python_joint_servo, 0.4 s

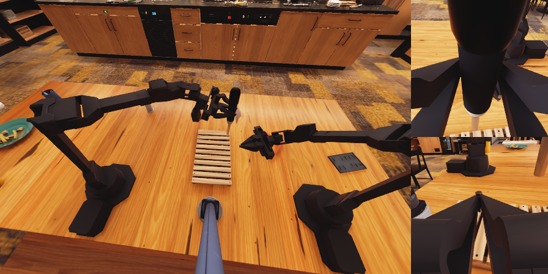R joints 35 6 134 100 72 40, 237 -112 167, -27 96 -13, 96 27 0, 2. L joints 52 11 86 73 44 98, 290 -51 308, -11 -95 -30, -99 12 1, 30. Camera -87 8 659, 58 6 -81, 11 -99 0
right.servo_j([0.613, 0.098, 2.337, 1.752, 1.255, 0.700])
right.gripper.move(0.002)
left.servo_j([0.915, 0.198, 1.507, 1.265, 0.775, 1.707])
left.gripper.move(0.030)

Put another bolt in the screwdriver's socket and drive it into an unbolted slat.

right.servo_j([0.613, 0.098, 2.332, 1.750, 1.254, 0.705])
right.gripper.move(0.000)
left.servo_j([0.972, 0.237, 1.414, 1.212, 0.775, 1.780])
left.gripper.move(0.025)
